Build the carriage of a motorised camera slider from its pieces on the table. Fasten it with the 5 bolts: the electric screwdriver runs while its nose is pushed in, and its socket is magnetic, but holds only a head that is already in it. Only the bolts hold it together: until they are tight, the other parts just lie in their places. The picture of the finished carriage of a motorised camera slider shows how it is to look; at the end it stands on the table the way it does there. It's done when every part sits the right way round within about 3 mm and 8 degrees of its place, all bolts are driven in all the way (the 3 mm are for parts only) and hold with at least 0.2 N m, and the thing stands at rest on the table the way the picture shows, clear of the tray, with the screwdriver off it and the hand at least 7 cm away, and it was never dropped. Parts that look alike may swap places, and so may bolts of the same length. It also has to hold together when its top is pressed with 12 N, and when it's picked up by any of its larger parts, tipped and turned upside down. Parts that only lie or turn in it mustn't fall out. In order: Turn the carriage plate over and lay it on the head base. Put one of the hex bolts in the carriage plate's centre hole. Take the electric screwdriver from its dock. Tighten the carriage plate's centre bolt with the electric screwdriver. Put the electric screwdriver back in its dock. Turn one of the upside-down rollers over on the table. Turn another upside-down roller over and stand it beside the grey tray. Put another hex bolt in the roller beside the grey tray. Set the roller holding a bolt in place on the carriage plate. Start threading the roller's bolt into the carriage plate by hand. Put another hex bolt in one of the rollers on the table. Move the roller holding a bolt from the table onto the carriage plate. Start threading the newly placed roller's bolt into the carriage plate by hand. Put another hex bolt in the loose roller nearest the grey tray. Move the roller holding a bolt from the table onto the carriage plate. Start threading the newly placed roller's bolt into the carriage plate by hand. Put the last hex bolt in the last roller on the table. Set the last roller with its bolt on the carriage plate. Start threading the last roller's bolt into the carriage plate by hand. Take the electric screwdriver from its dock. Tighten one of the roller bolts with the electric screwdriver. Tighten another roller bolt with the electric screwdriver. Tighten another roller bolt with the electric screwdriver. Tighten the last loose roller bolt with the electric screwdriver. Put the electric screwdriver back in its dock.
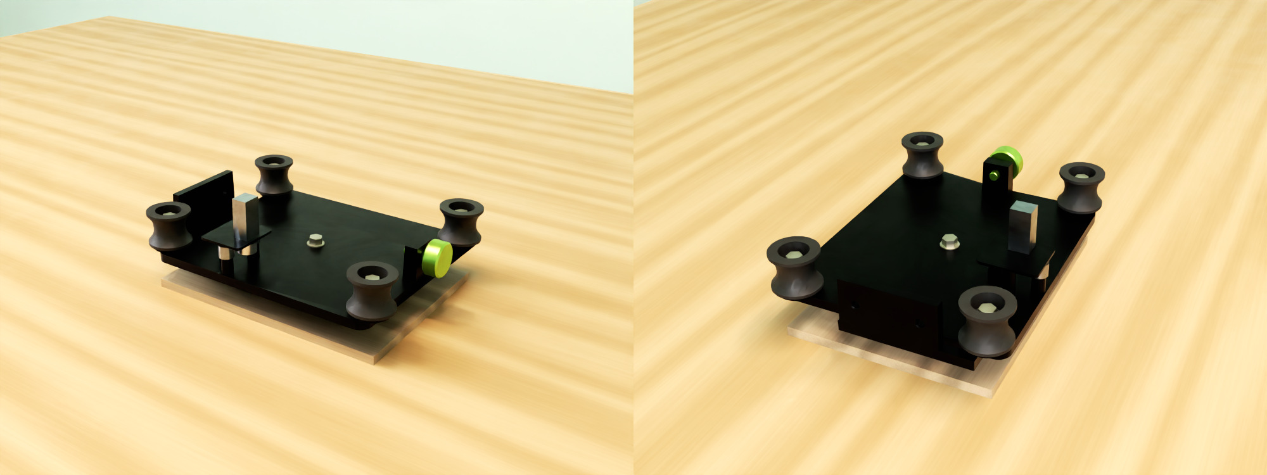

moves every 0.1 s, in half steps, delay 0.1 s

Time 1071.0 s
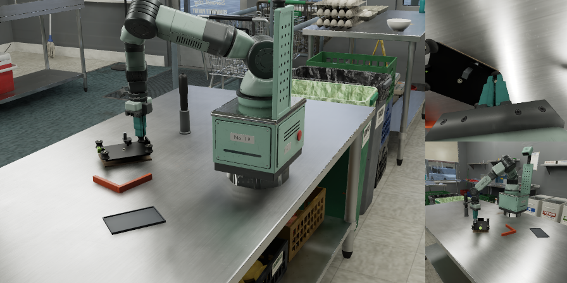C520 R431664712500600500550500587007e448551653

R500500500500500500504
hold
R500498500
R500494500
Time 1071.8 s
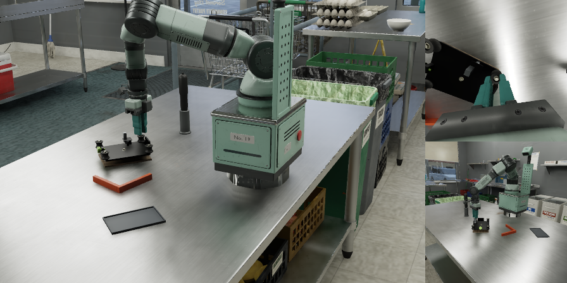C520 R431661712500600500550500587018e449550651

R500494500
hold
hold
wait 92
R500500500500494500500
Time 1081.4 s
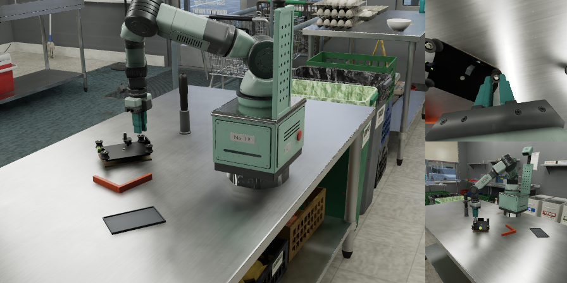C520 R431660712500600500550500587018e449550651

R500500500500460500500
R500500500500422500500
R499500502500402500500
R499500502500396500500e506482521
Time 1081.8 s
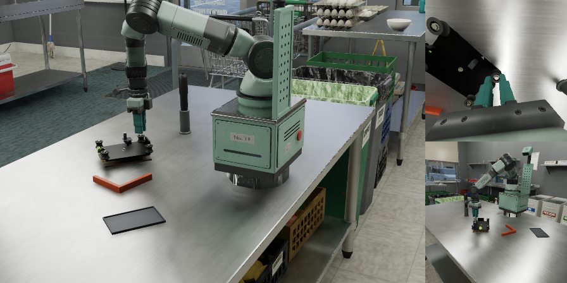C520 R431660712500600500507500600018e450546655

R500500500500398500500
R500498500500396500500
R500498500500396500500
R500498500500396500500
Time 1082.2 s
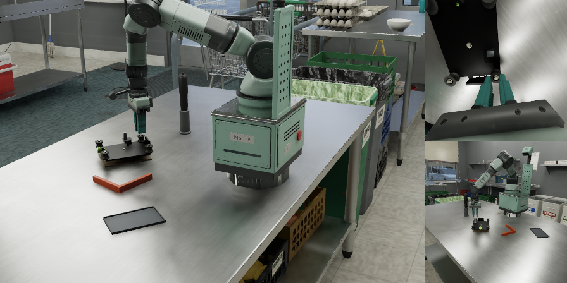C520 R431660712500600500438500579018e452542660

R500500500501396498500
R500500500500396500500
R500500500500398500500e512484529
R502500501500396500500
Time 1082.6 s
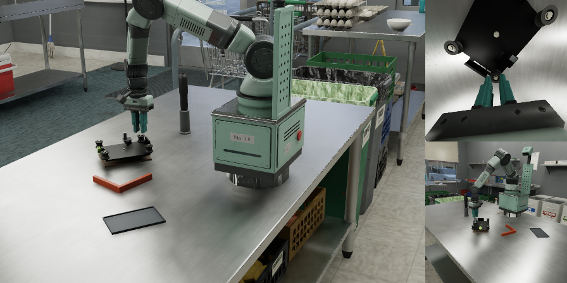C520 R431660712500600500402500518018e455538666

R502500499501396498500
R501498502500402500538
R494486521500430500500
R489474543500458500500
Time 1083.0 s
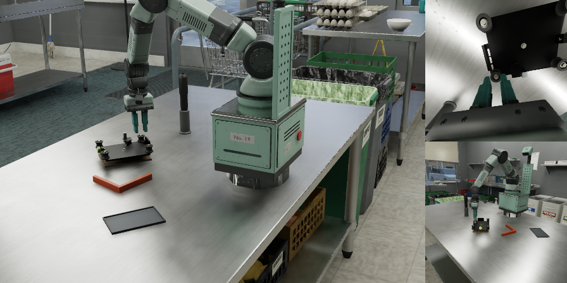C520 R430659713500600500411500454037e458535673

R489462566500470500500
R492454581500468500500
R499446587500464500500
R506446579500462500500
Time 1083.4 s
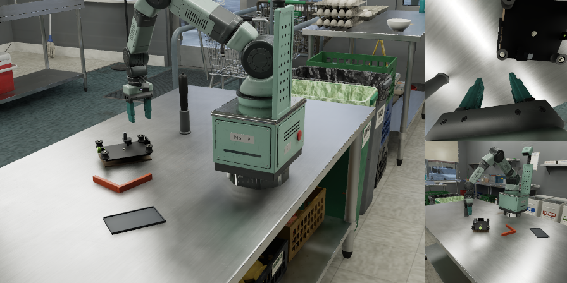C520 R429650728500600500424500435056e462533681

R515444574500460500500
R524444566500462500500e529480534
R533442564500462500500
R537444559500462500500
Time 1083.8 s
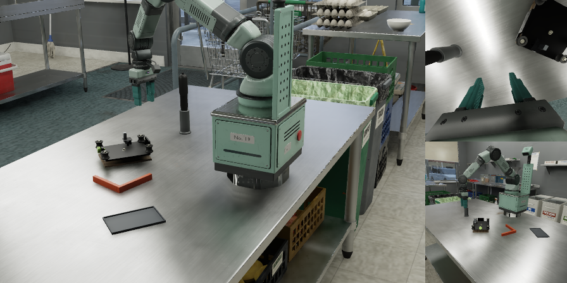C520 R434638743500600500445500416056e468528689

R541446550500462500500
R547446544500462500500
R556446536500462500500
R566446532501462498500
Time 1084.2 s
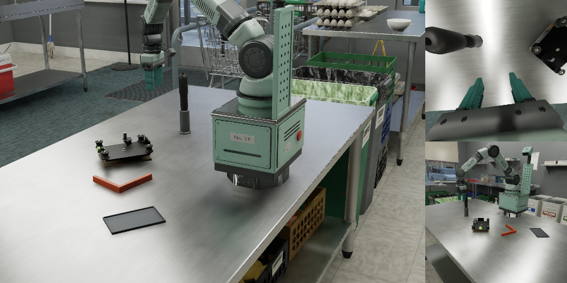C520 R443627752500600500470500405056e477521694

R574444526501460498500
R578448519500462500500
R578452511500466500500
R571460507500472500500
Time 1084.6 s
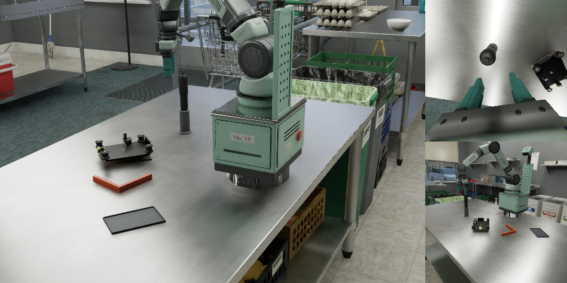C520 R459616756500600500496500400056e489512695

R553470503500478500500
R537480503499486498500
R519490499
hold
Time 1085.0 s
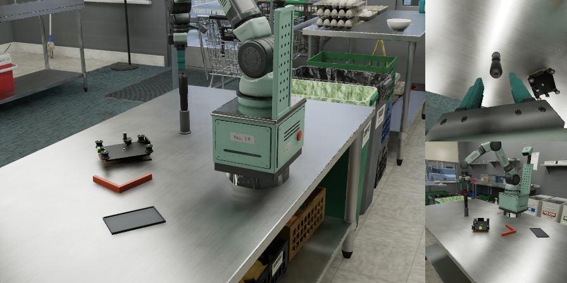C520 R467612756500600500507500400056e495508694

R500502500500500500500
hold
hold
hold
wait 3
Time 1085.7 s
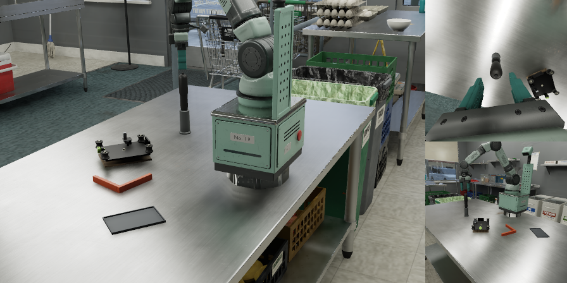C520 R467612756500600500507500400056e495509694

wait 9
R500502500500500500494
R500516500
R502534501
R502558499
R500574500e474530524
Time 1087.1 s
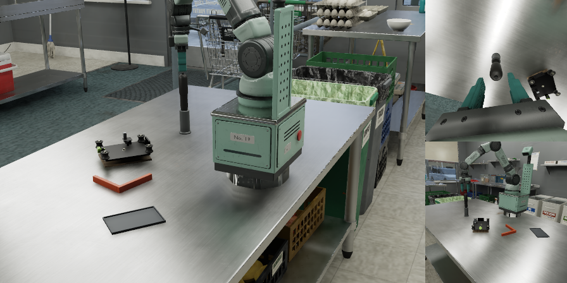C520 R467617756501600500507500400050e494511697

R498580499
R500570500
R502550501
R500534500
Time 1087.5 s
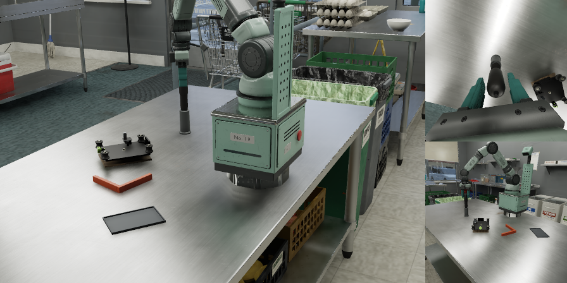C520 R467632756501600500507500400050e489517702

R498518499
hold
hold
R500498500500500500460
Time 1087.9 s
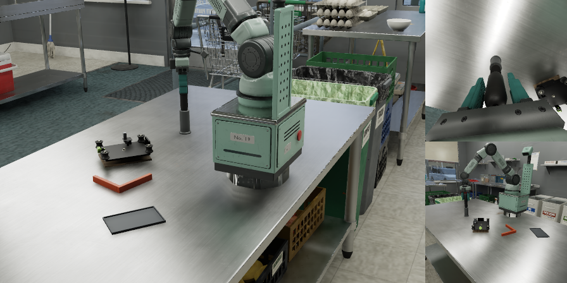C520 R467635756500600500507500400050e488518703

R500500500500500500460
R500500500500500500460
R500500500500500500460
R501500498500500500490
R501500498500500500490
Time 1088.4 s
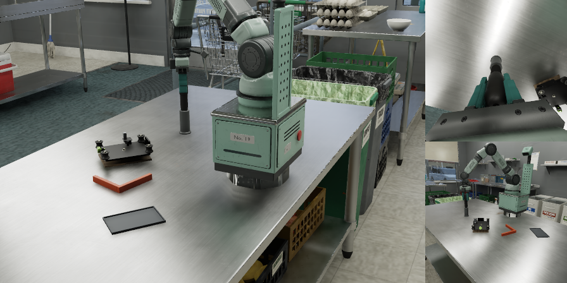C520 R467635756500600500507500400034e488518703

R500500500500500500490
hold
hold
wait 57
R500490500
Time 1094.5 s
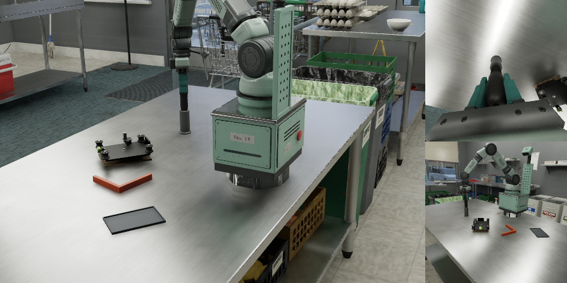C520 R467635756500600500507500400034e488518703

R501476498
R500452500
R500426500
R500408500
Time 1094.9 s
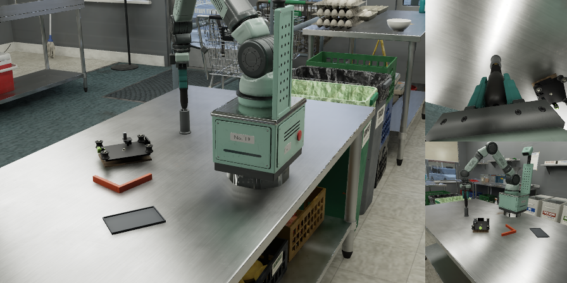C520 R467626756500600500507500400034e491514699

R498398499
R489406488500494500500
R473426471500486500500
R455462447498474499500
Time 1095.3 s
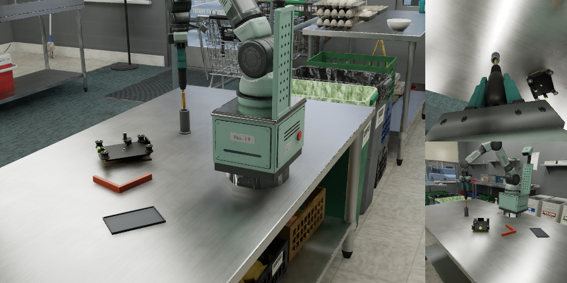C520 R465608753500600500512500401034e496507691

R442494430498468499500e490490464
R435512418500462500500
R430518414500462500500
R433516417500462500500
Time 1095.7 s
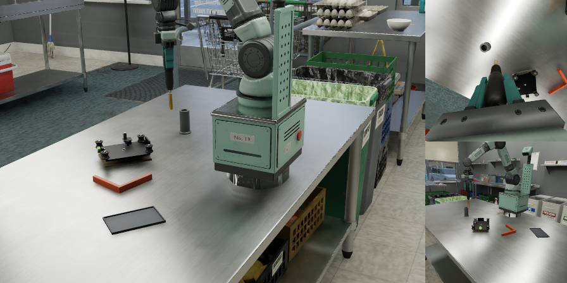C520 R452609738501600500536500407034e494505684

R431516417500462500500
R429516416499462502500
R430516419498462501500
R434516422498464499500
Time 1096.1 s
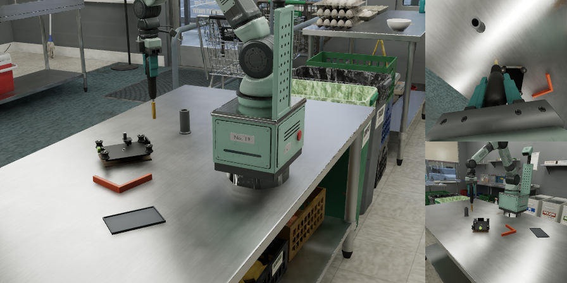C520 R438613721500600500560500420034e489506680

R445512431500468500500
R463514449500478500500
R479520473500488500500
R491518489500494500500
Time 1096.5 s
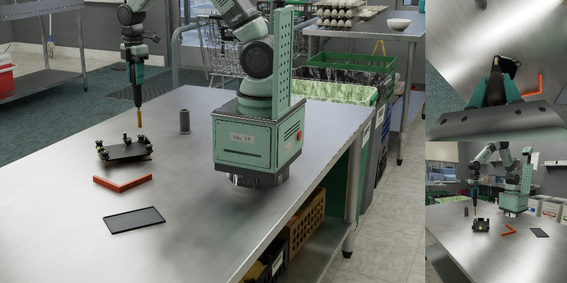C520 R429616710501600500572499431034e484508677

hold
hold
hold
hold
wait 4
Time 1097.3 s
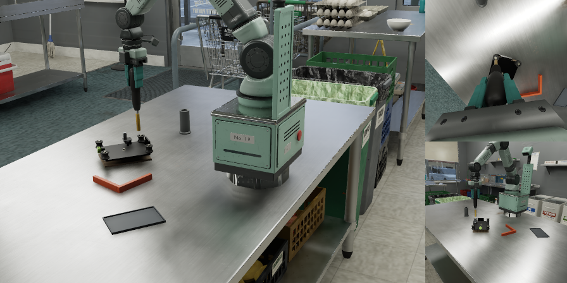C520 R429618710501600500573500432034e484509677

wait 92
R502500501
R504504501
R505506504e497502497
R505508504
R505508504
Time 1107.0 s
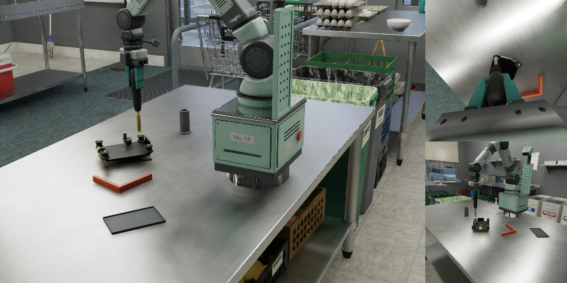C520 R430619711500600500573500432034e483509677

R503510505
R503508505
R501508502
R502508501
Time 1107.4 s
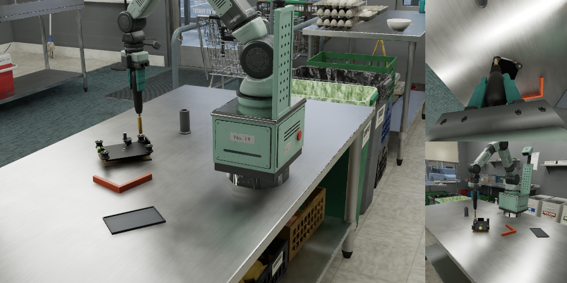C520 R430621712501600500573500432034e483510678

R502506501
R502504501
R500504500500512500500
R500504500500528500500
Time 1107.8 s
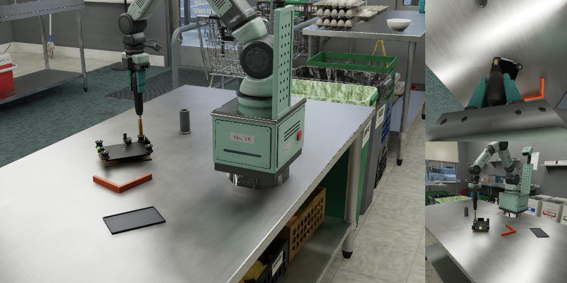C520 R431623712500600500571500430034e482510678

R500502500500536500500
R500500500500540500500
R500498500500562500500
R500496500500590500500
